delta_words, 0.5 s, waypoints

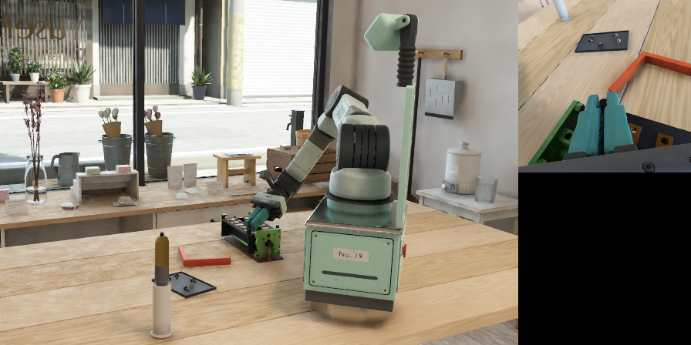R -4 526 1865, -51 40 -76, -83 0 55, 8. Camera 623, 1 20 98, 100 -3 0

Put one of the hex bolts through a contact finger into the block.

R right 2 down 2 away 1 close 2
